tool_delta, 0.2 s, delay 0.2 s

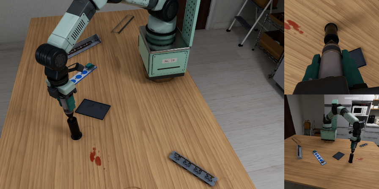R -278 657 616, 1 100 2, -84 0 54, 36. Camera 859, 1 70 72, 100 -2 0

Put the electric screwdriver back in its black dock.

R500500526500500500489
